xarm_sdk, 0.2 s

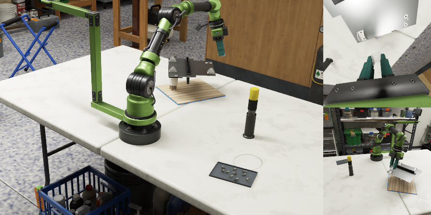R 555 0 982, 13 -22 -97, 85 53 0, 22. Camera -1131 -1054 1618, 69 58 -43, 65 -76 3
arm.set_servo_cartesian([554.5, -0.3, 981.9, -179.7, 14.6, 122.2])
arm.set_gripper_position(199)

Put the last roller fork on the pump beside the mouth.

arm.set_servo_cartesian([581.4, 42.4, 970.9, -179.7, 14.6, 125.2])
arm.set_gripper_position(0)
